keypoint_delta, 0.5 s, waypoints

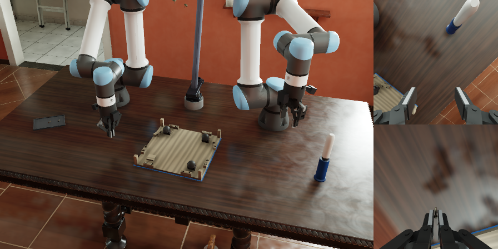R -328 984 1393, 1 100 0, 64 0 77, 6. L 380 779 1198, 0 100 1, 43 1 -90, 63. Camera 1075, 0 56 83, 100 -1 0

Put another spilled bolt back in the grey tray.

R389504553498499509499499490 L500500500500500500500500500
